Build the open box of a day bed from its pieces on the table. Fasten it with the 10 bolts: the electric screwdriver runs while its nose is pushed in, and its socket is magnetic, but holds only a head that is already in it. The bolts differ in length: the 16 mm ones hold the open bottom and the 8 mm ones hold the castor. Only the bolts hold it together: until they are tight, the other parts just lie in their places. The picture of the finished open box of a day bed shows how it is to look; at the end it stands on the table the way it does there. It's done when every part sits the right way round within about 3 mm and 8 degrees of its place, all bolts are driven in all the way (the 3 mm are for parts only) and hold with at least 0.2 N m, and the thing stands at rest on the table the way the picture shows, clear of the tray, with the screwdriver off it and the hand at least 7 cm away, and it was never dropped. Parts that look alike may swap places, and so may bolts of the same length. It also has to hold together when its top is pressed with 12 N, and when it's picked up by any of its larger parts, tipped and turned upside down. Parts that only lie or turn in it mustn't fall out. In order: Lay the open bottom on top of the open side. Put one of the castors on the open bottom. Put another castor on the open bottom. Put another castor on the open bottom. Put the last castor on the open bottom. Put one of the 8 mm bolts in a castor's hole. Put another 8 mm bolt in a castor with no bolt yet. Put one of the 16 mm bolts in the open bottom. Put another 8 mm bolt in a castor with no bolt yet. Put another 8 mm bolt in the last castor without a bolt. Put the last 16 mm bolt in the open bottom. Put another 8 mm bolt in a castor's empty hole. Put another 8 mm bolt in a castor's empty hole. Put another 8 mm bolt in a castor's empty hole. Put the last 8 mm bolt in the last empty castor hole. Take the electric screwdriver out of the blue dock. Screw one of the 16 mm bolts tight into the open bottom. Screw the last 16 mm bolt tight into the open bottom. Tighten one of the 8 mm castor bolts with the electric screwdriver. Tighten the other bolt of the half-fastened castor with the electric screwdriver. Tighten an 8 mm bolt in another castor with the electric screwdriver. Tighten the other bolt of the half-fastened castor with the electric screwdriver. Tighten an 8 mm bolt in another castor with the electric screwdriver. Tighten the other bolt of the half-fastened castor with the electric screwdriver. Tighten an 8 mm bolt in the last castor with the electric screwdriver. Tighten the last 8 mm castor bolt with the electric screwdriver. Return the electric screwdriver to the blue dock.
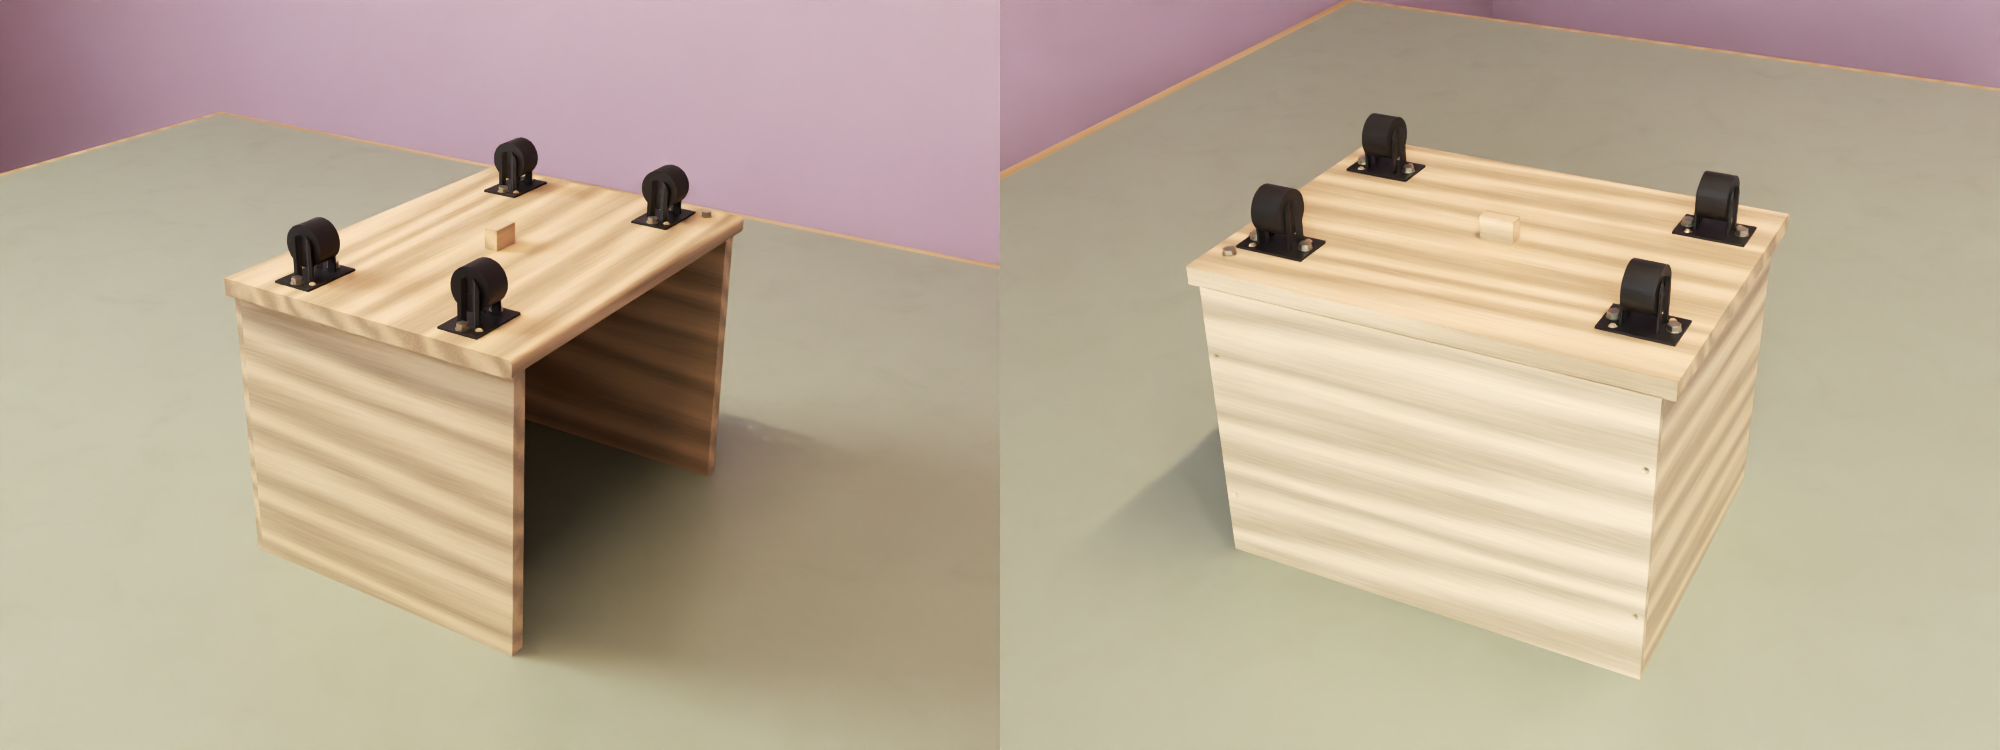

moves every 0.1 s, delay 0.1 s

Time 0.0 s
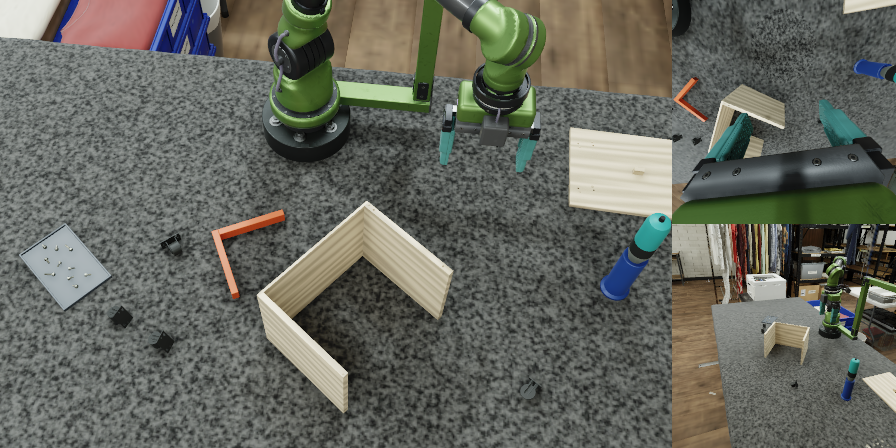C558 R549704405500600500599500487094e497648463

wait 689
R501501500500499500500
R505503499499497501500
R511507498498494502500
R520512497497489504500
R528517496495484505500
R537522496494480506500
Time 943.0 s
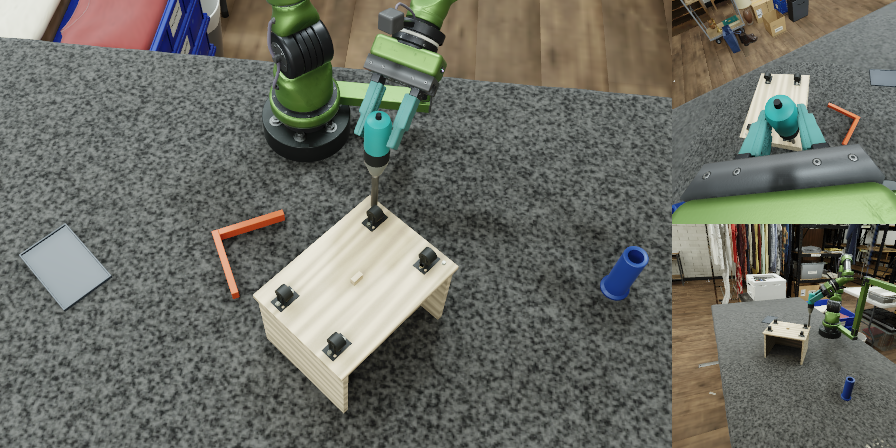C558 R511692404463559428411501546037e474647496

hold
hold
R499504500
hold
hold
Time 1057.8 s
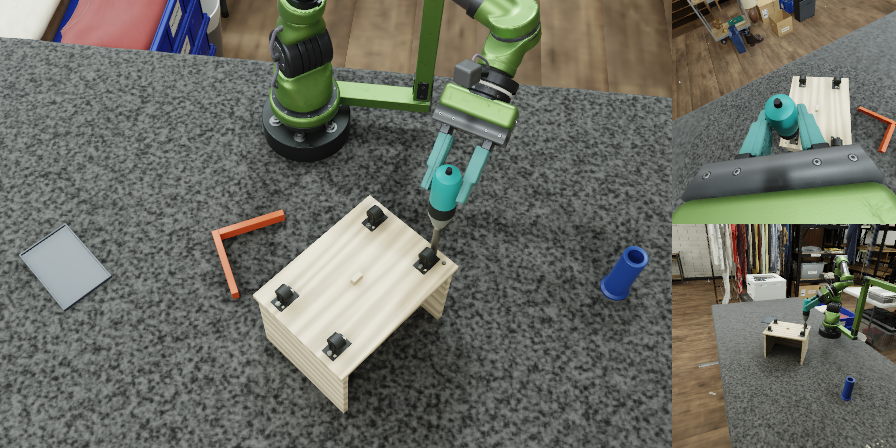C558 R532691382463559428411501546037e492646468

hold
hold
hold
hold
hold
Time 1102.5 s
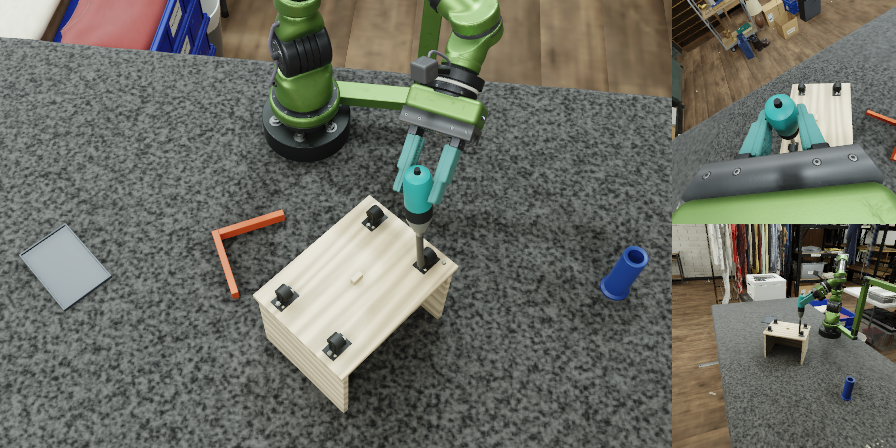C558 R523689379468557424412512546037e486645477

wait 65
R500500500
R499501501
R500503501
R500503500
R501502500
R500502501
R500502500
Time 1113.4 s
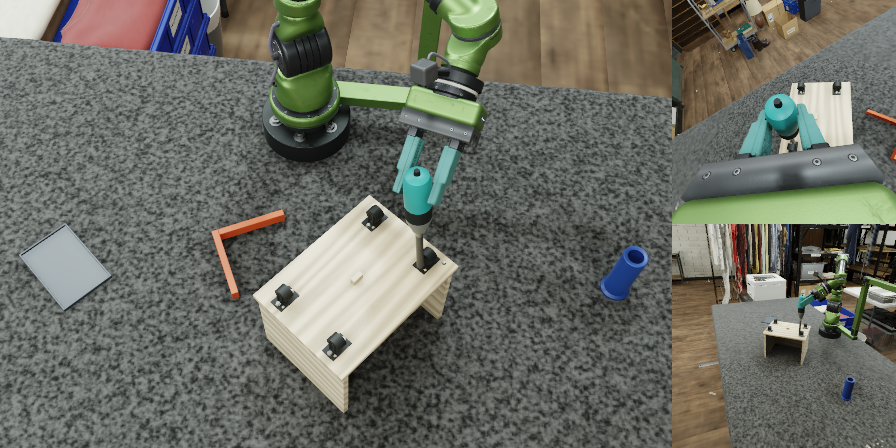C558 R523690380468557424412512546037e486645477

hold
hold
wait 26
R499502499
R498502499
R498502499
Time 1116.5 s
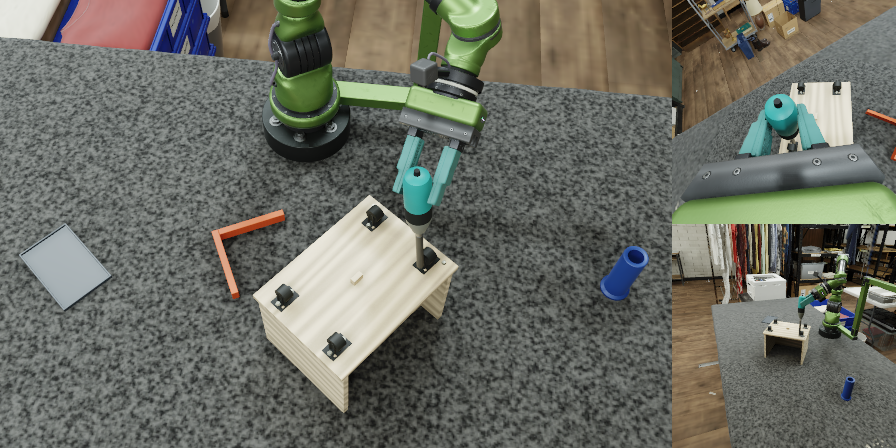C558 R523690380468557424412512546037e486645477

R498502499
hold
hold
hold
hold
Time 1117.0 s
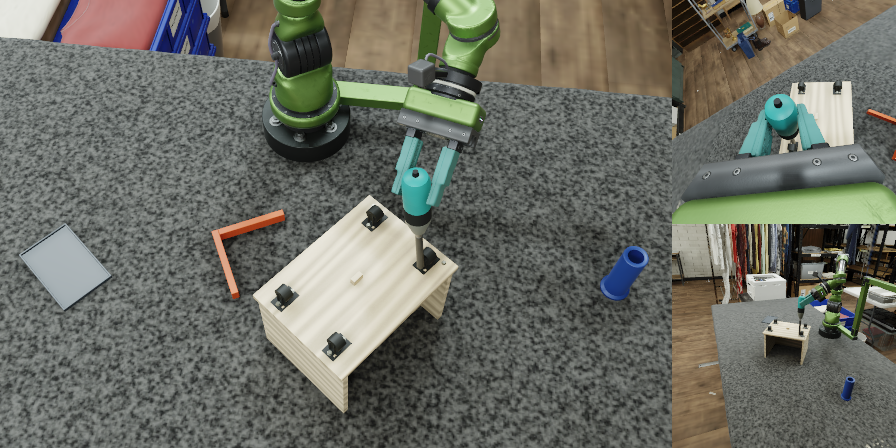C558 R523690380469557424412513546037e486645477

hold
hold
hold
hold
hold
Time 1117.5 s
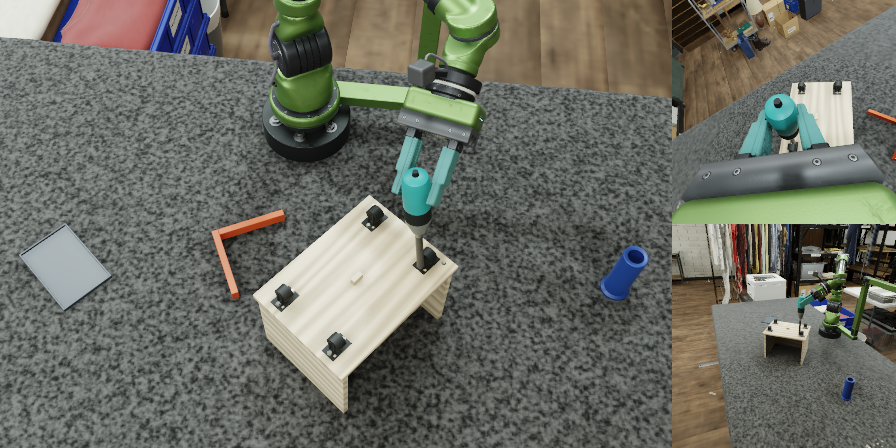C558 R523690380469557424412513546037e486645477

hold
hold
hold
hold
hold
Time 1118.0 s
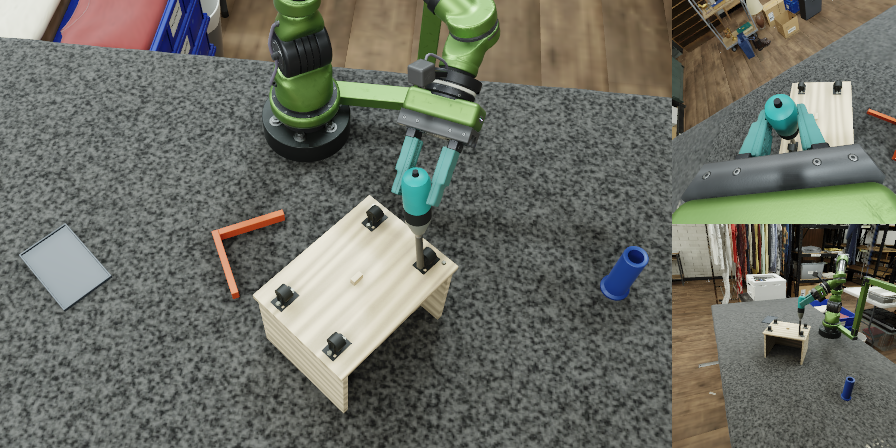C558 R523690380469557424412513546037e486645477

hold
hold
hold
hold
hold
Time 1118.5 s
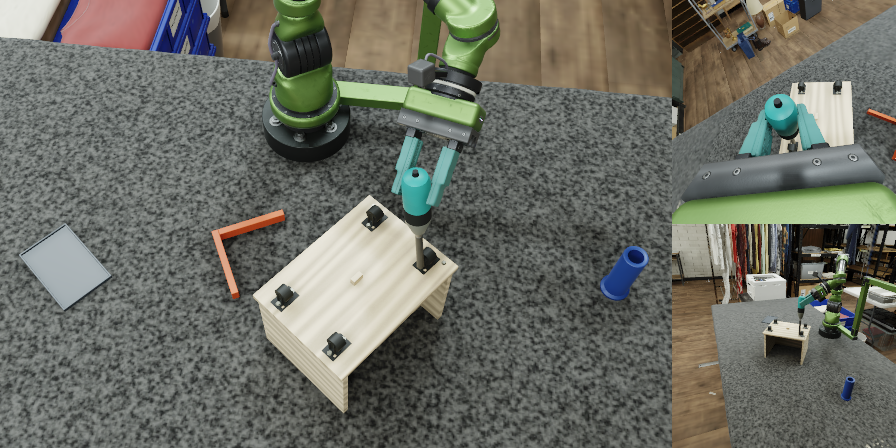C558 R523690380469557424412513546037e486645477

hold
hold
hold
hold
hold
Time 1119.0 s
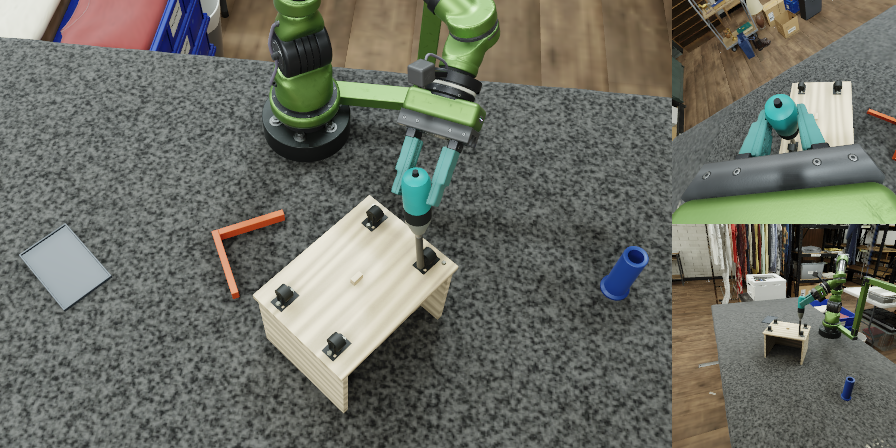C558 R523690380469557424412513546037e486645477

hold
hold
hold
hold
hold
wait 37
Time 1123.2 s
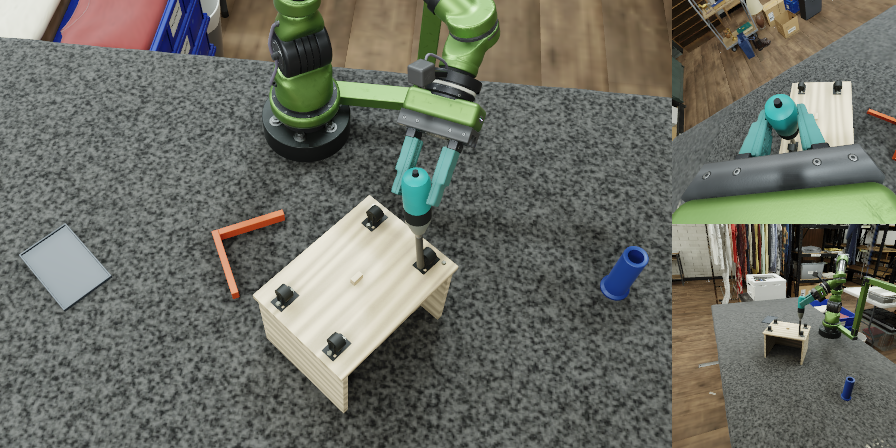C558 R523690380469557424412513546037e486645477

hold
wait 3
R501501498501501502500
R503500497502501504500
R506500496503500505500
R507499495504500506500
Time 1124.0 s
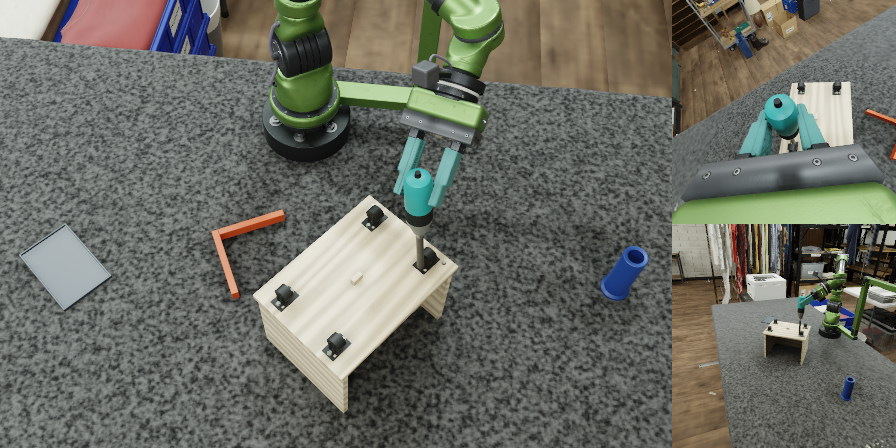C558 R524690379467558425412511546037e487645475

R508499494503500505500
R506499496503500504500
R504500497
R502501499
R500502500
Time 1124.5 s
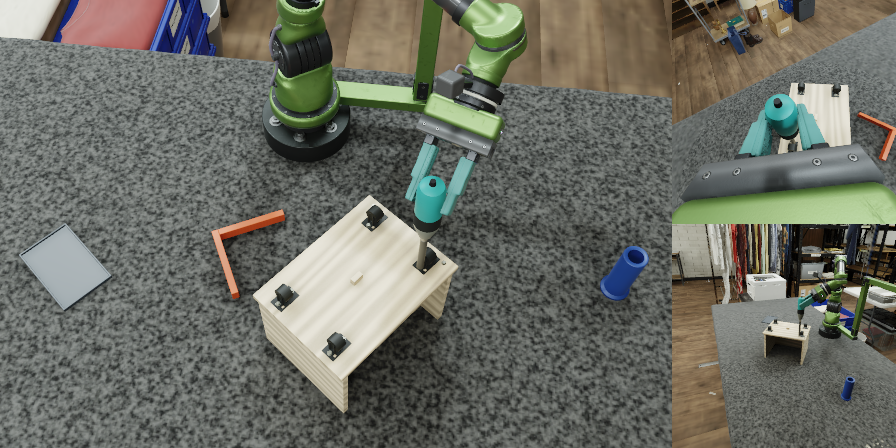C558 R527690376463559428412501547037e491646469

R500504500
R500505500
R500505500500500500500
hold
hold
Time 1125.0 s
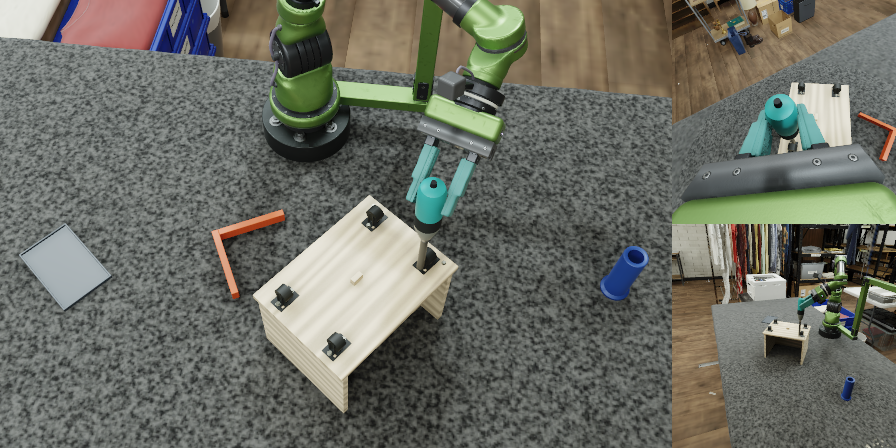C558 R527691377463559428411501547037e491646468

hold
hold
hold
hold
hold
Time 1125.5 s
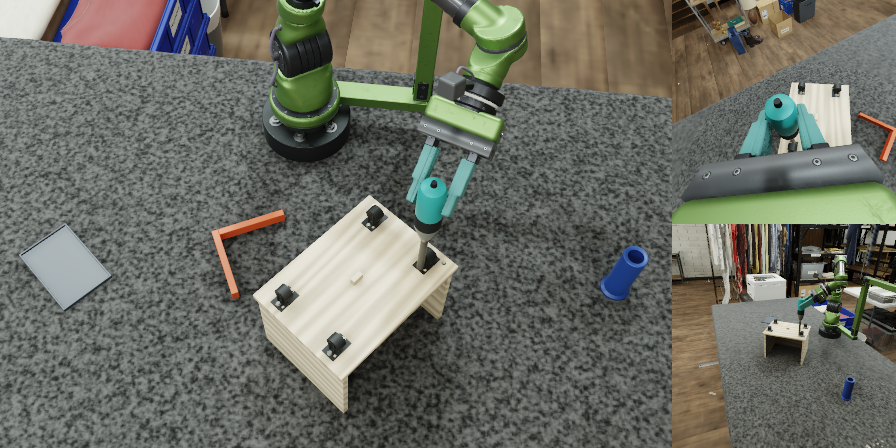C558 R527691377463559428411501546037e491646468

hold
hold
hold
hold
hold
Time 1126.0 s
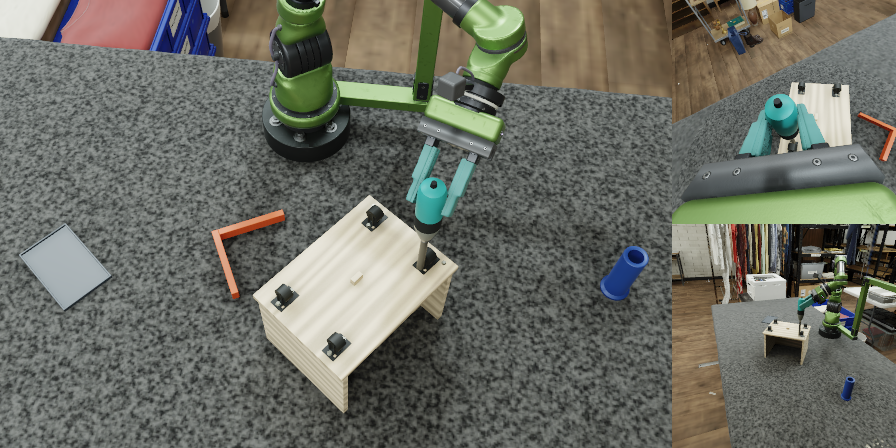C558 R527691377463559428411501546037e491646468

hold
hold
hold
hold
R499504500
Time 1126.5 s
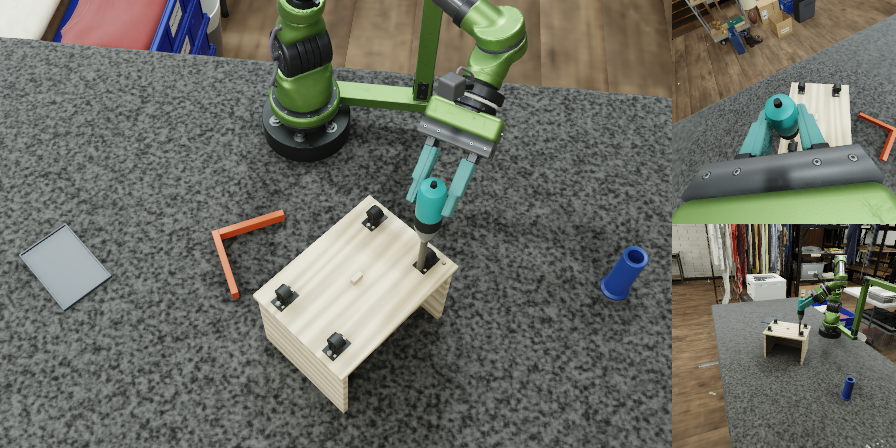C558 R527691377463559428411501546037e491646468

hold
hold
hold
hold
R500503500
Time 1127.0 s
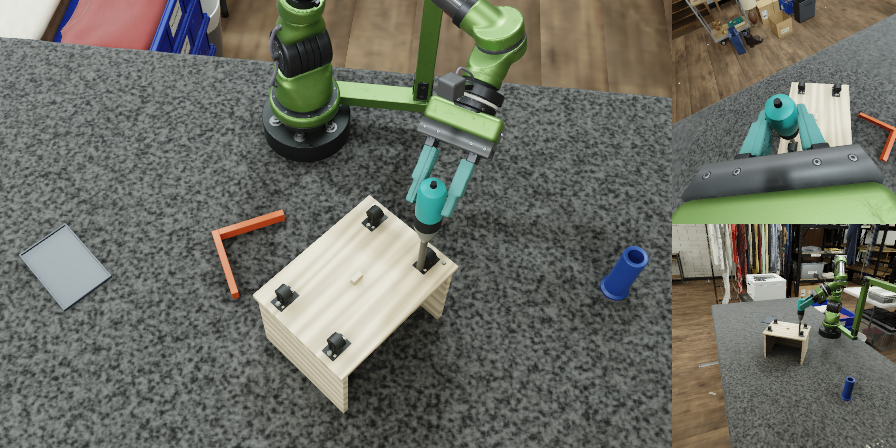C558 R527691377463559428411501546037e491646468

R500504500
hold
hold
R500504499
hold
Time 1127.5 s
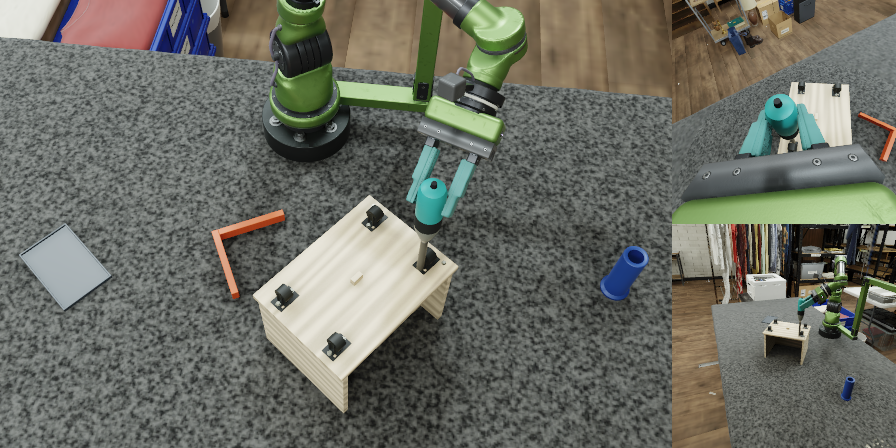C558 R527692377463558428411500546037e491646468

R499504499
hold
R499504500
hold
hold
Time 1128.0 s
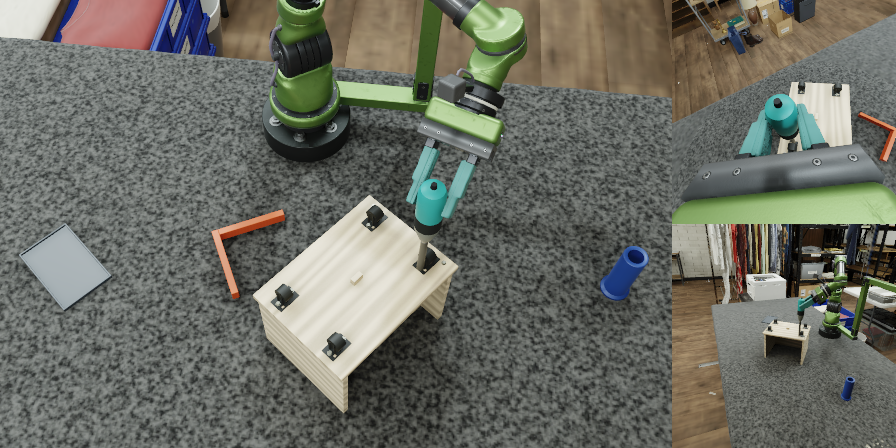C558 R527692377463559428411500546037e491646468

hold
hold
hold
hold
hold
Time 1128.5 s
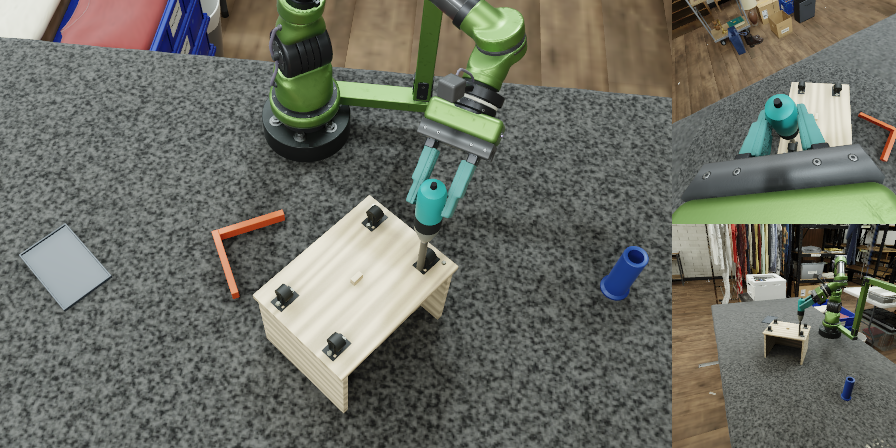C558 R527692377463559428411500546037e491646468

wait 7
R499503499
R499501499
R499499499
R499499499500499499500
R499499499500498500500
R500498500500498500500
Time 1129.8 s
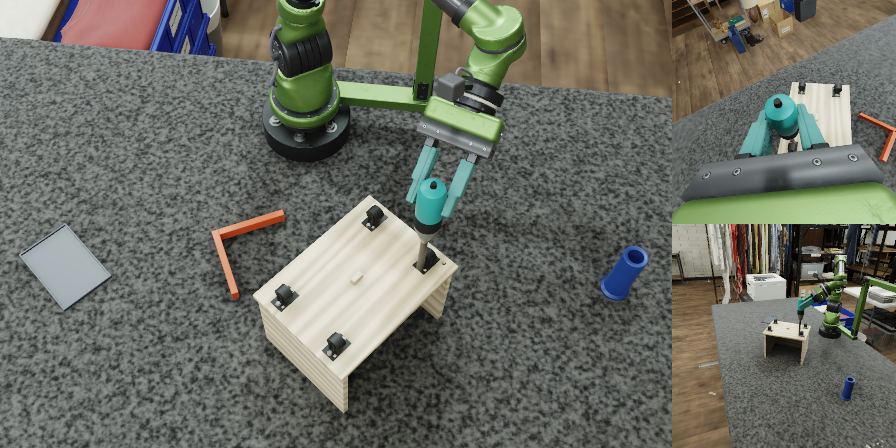C558 R527691376464559428411501545037e491646469

R500495500499498500500
R500492500
R500491500
R500495500500500500500
R500498500
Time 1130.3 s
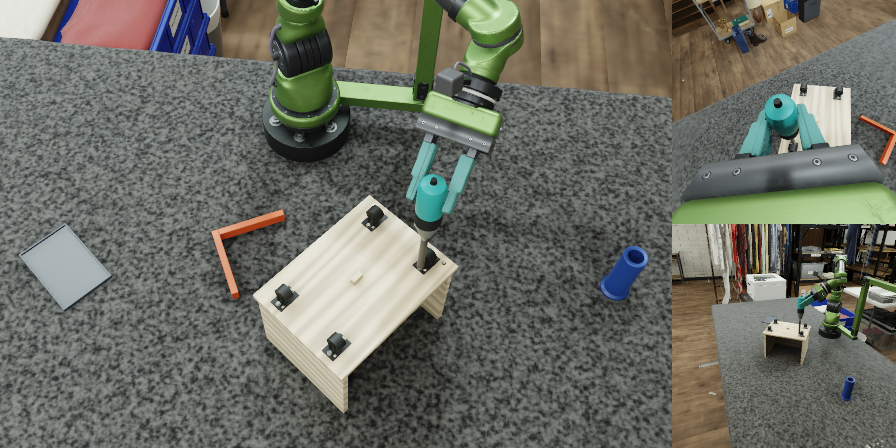C558 R527689376465559427410501543037e490645470

hold
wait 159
R500497500
R499494499
R496488497
R493483493
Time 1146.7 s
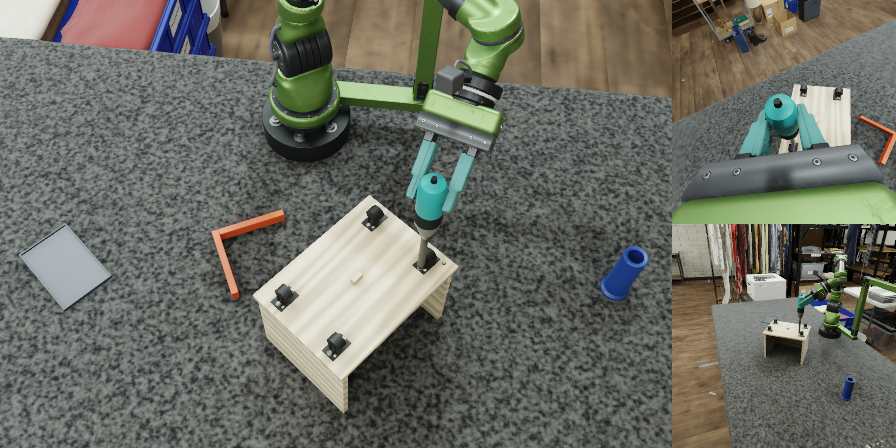C558 R527688376465559427410501543037e490645470

R485484484500501500500
R475490474
R468496468499502500500
R466499468499502500500
R465500467
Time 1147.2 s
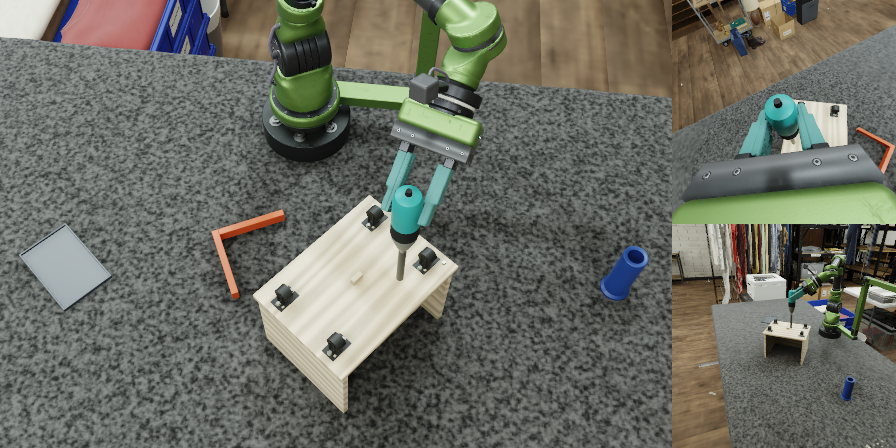C558 R517682366464559428411501545037e489646468

R465498466500501501500
R471498471
R479498480
R489498490
R496498496
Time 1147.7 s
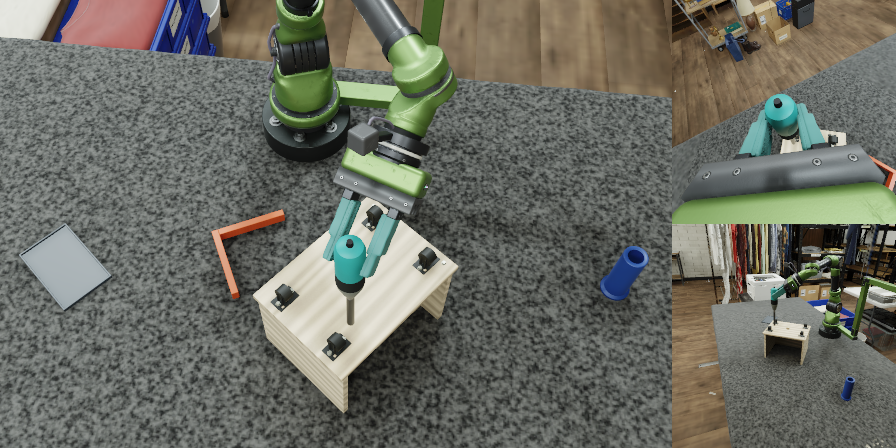C558 R500682350463559429412500547037e488647461

R500499499
hold
hold
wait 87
R500503501
R500509500
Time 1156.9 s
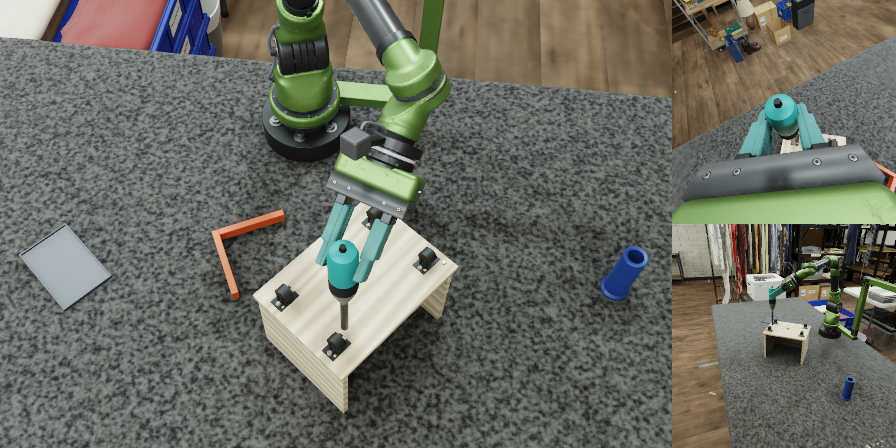C558 R499682349463559428412500547037e488647460

R500513500
R500514500
R499511499
R499507498
hold
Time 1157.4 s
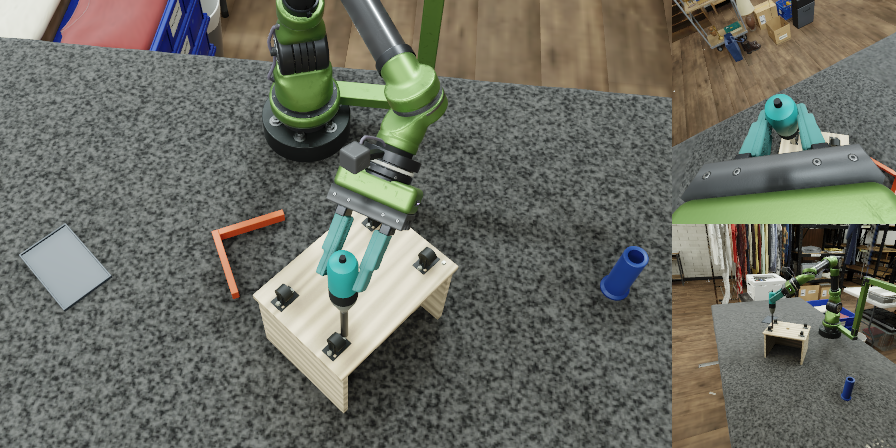C558 R499688349463559428412500547037e488647460

R500500500
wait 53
R500500500
R500501499
R500502499
R500502500
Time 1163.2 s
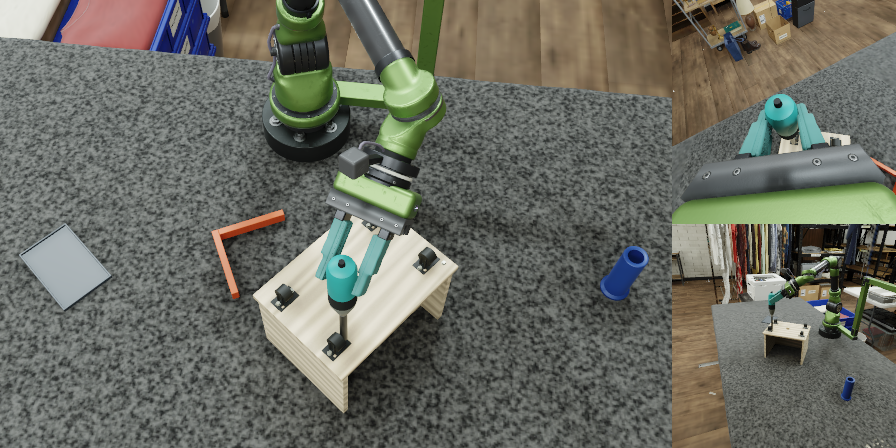C558 R499689348463559428412500547037e488647459

R500501500
R500501500
hold
hold
hold
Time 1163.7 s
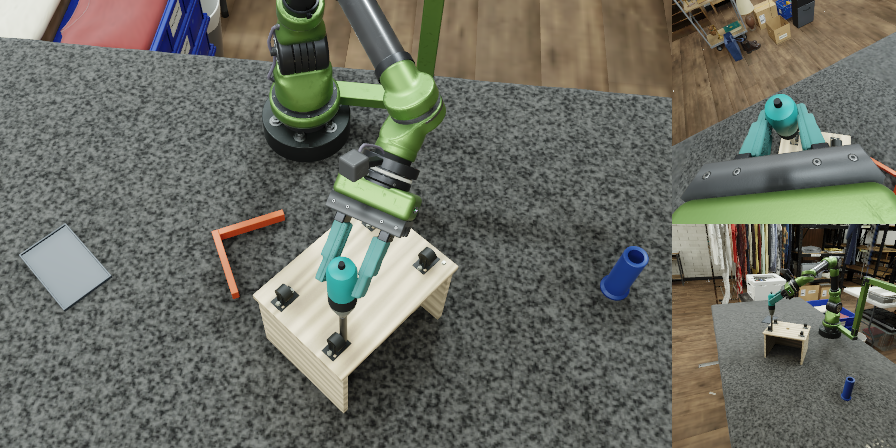C558 R499690348463559428412500547037e488647459

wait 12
R500502500
R501504500
R500505500
R500506500
R500506499500500499500
hold
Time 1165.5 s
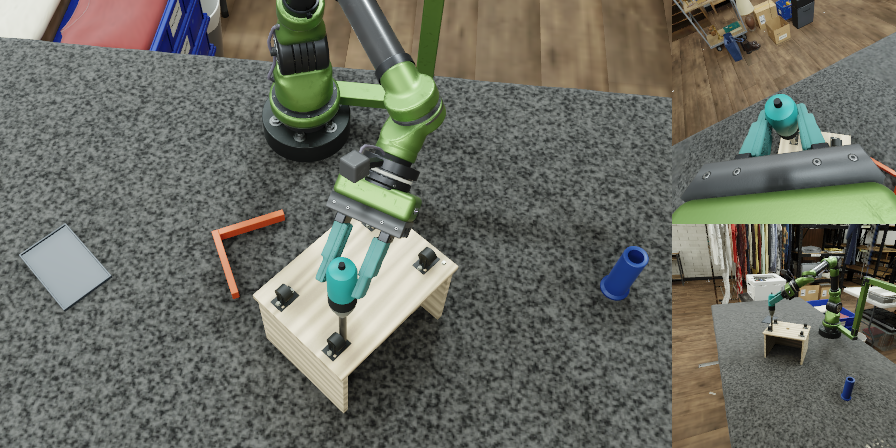C558 R499691348462559428412500547037e488647459

hold
R500504499
hold
hold
hold
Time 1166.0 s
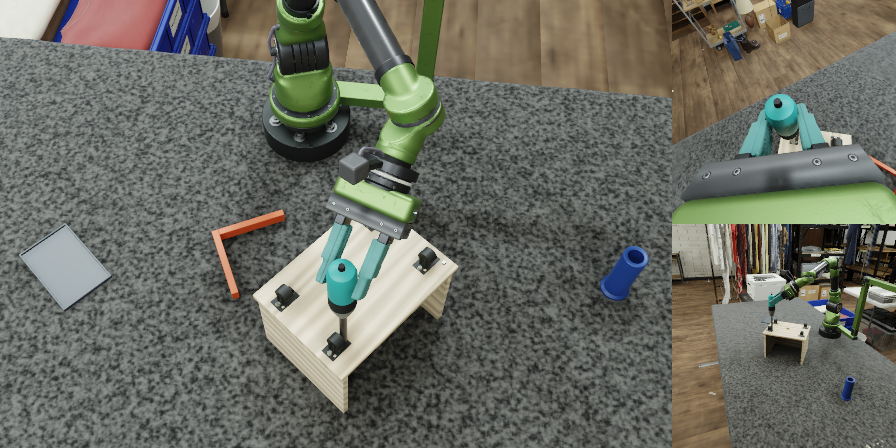C558 R499691348462559429412500547037e488647459

hold
hold
hold
hold
R500504500
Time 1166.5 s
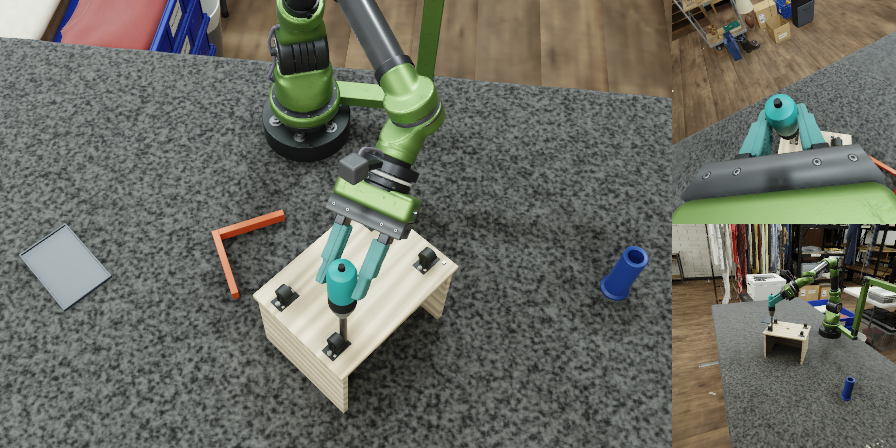C558 R499691348463559429412500547037e488647459

hold
hold
hold
R501504499
hold
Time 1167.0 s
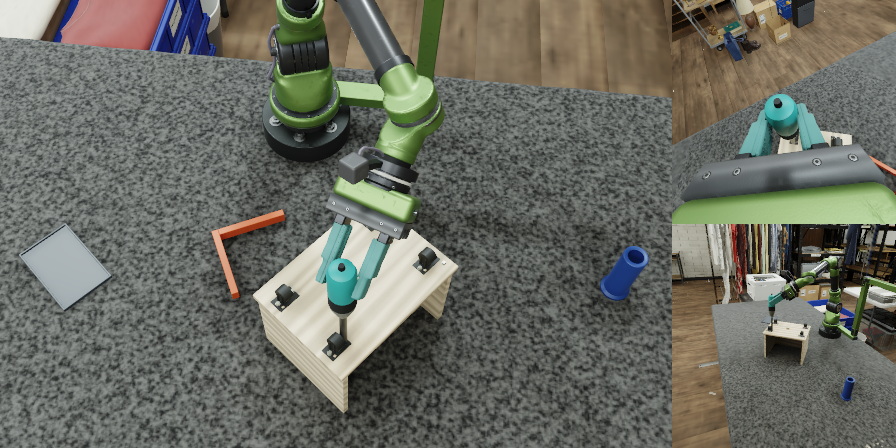C558 R499691348463559428412501547037e488647459

hold
R500504499
hold
hold
R500504499
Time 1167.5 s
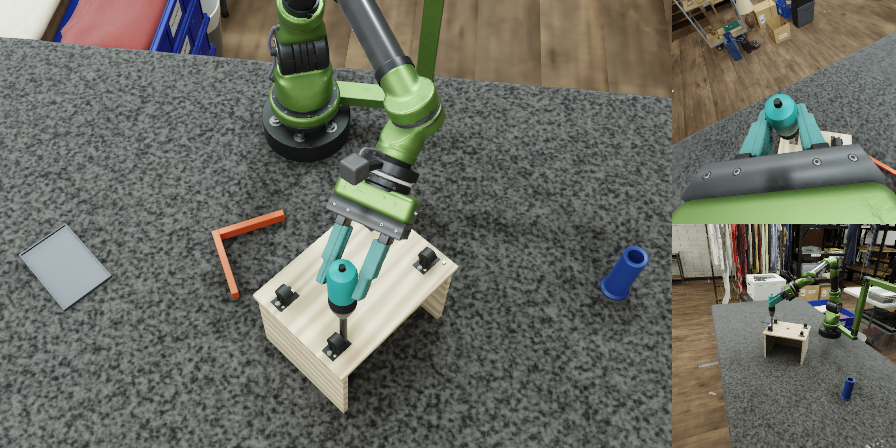C558 R499692348462559428412500547037e488647459

hold
R500505499
hold
hold
hold
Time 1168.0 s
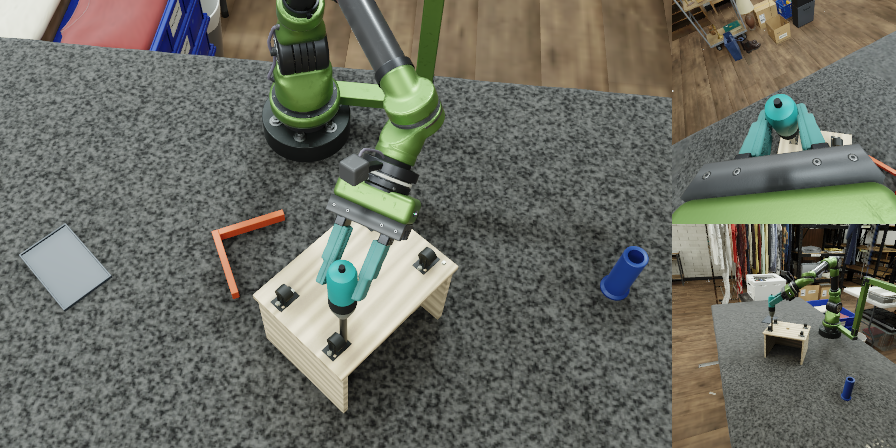C558 R499692348463559428412500547037e488647459

hold
hold
hold
hold
hold
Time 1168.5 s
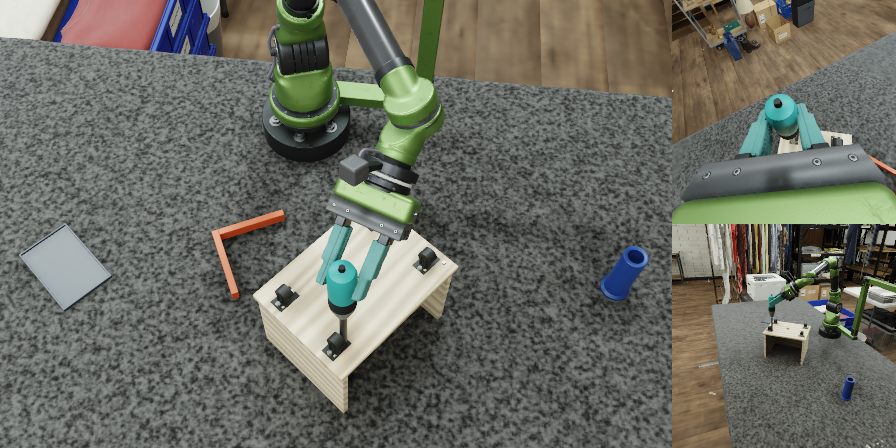C558 R499692348463559428412500547037e488647459

hold
hold
hold
hold
hold
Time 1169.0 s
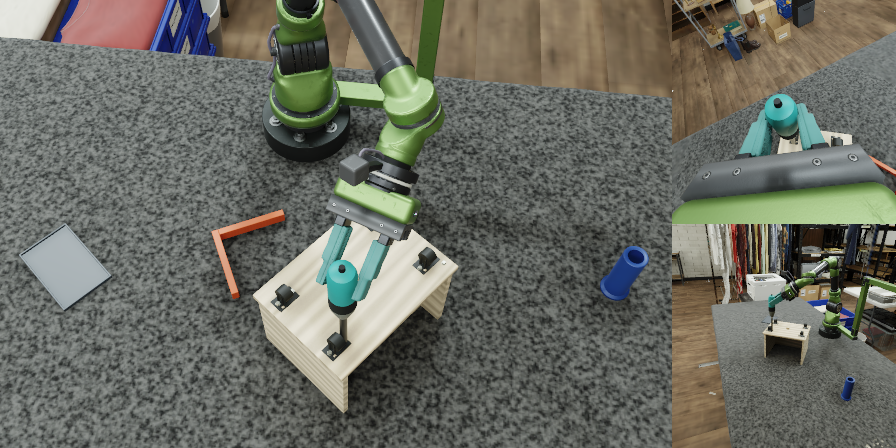C558 R499692348463559428411500546037e488647459

hold
hold
hold
hold
R500503499
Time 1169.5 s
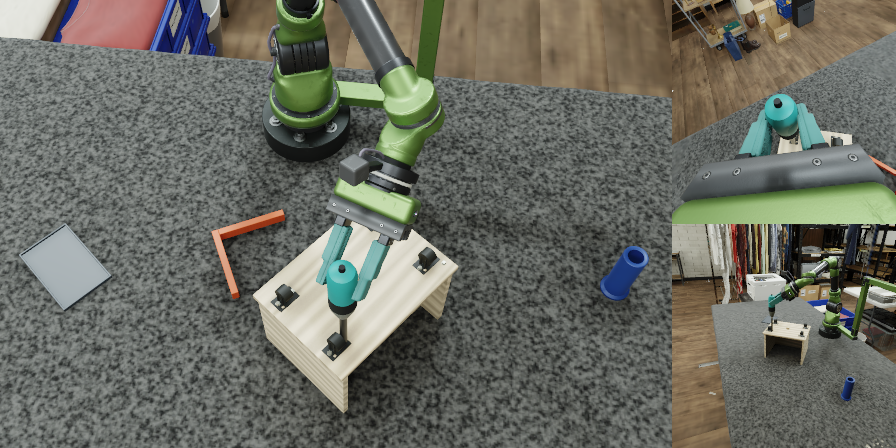C558 R499692348463559428411500547037e488647459

R500501499
R500499499
R500498499500499499500
R500499499499497500500
R501498500499497500500
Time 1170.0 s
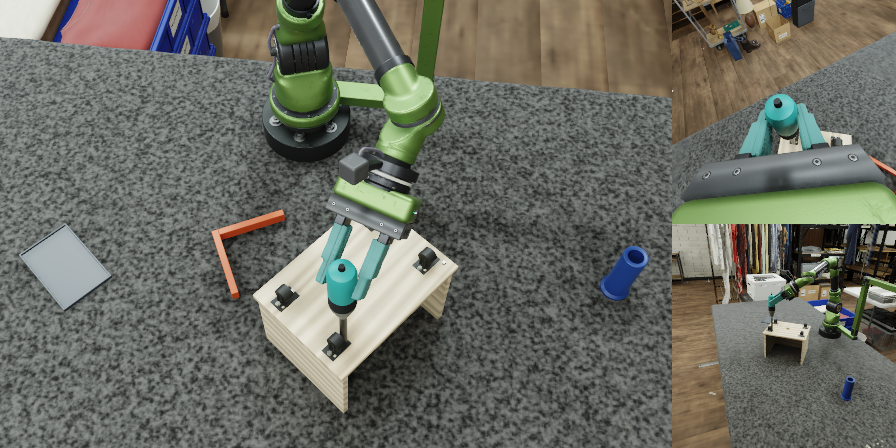C558 R499691348463559428411500546037e488647459

R500496500
R500494500
R500491500
hold
R500498500500499500500
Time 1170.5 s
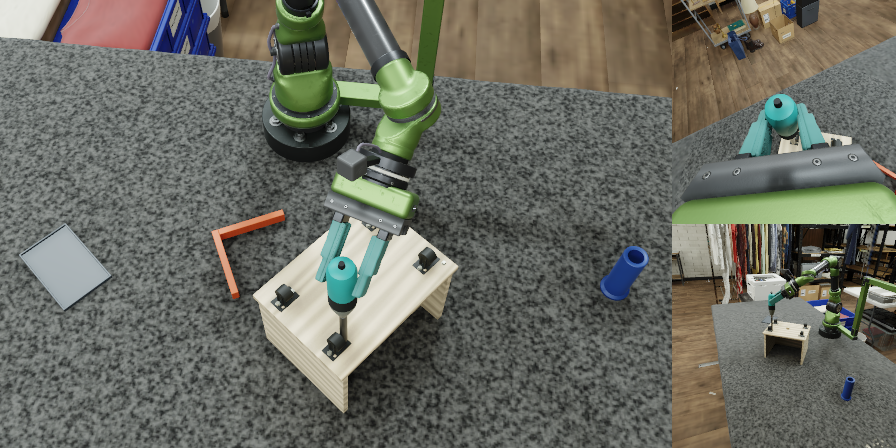C558 R499690348465559427410501544037e488647461

hold
hold
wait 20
R500497500
R501494501
R501488501
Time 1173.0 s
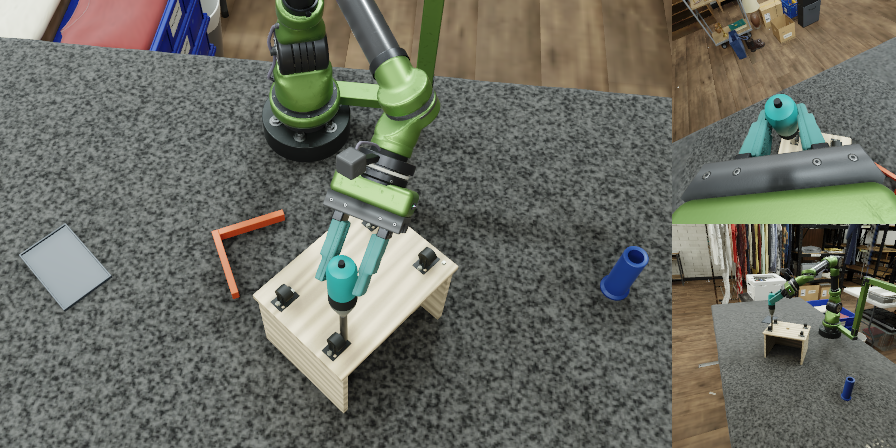C558 R499689348466559427410501543037e487647461

R501479501
R499475498500501500500
R496476495
R491487491499502500500
R487500488499503500500
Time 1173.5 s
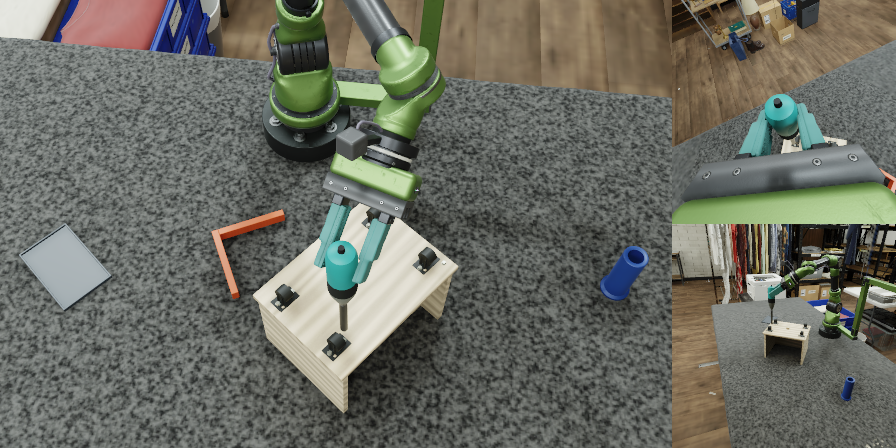C558 R499679347465559428410501544037e488647460

R488509488
R491510492
R495507496
hold
R500500500
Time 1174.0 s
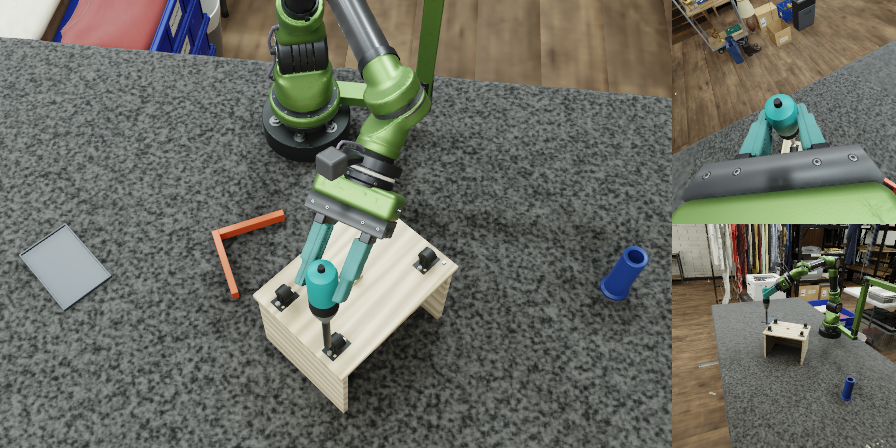C558 R493682342463559428411501546037e487648457

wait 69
R500500500
R500504501
R501510501
R501513501
R501513502
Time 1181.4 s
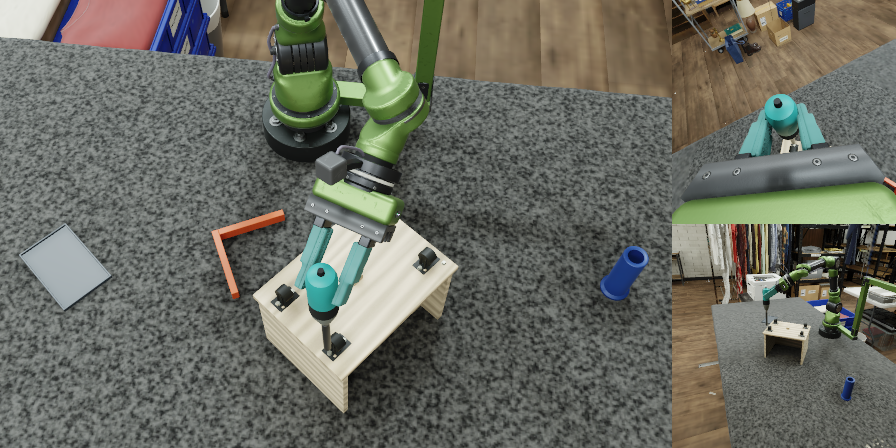C558 R494684343463559428411501546037e487648457

R501509502
R501504501
hold
hold
hold
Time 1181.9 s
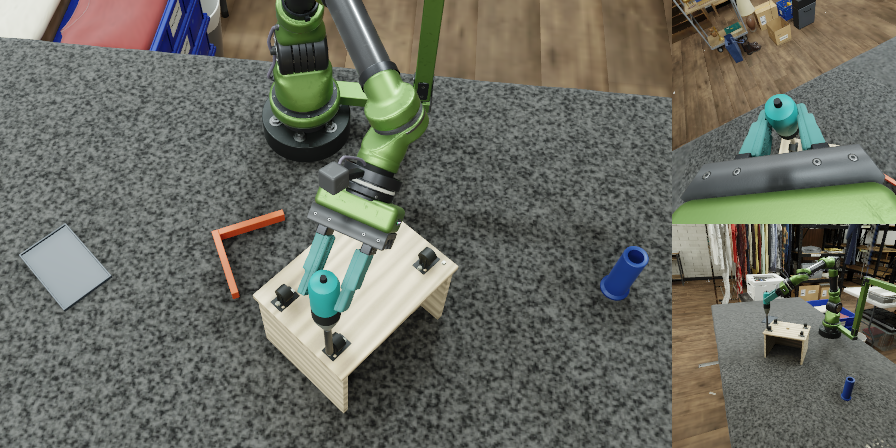C558 R494689343463559428411501546037e487648457

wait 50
R501500500
hold
R500501501
R500502501
R500502500
R500501500
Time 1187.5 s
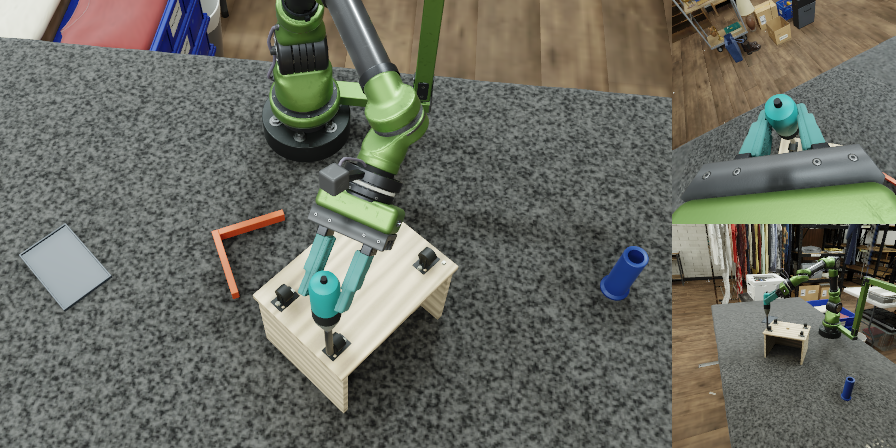C558 R494690343463559428411501546037e487648457

hold
hold
hold
hold
hold
